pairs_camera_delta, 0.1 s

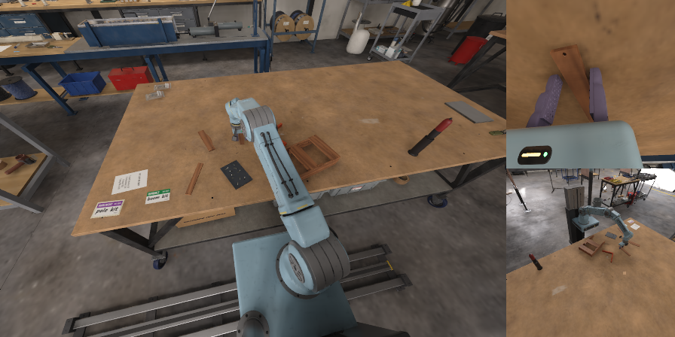R -84 -171 965, 0 61 79, -99 11 -8, 38. Base. Camera 675, 0 -61 -79

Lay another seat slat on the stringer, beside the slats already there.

position x=+2 y=-1 z=+0 rotation rx=+0.0 ry=-0.1 rz=-0.1
